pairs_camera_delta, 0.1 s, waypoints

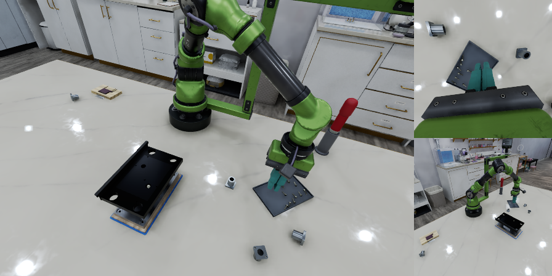R 179 122 539, -15 76 63, -94 -31 16, 6. Camera 500, 6 -74 -67

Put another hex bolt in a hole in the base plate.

position x=-48 y=-18 z=-29 rotation rx=-6.7 ry=+0.5 rz=+16.5 grip=-6
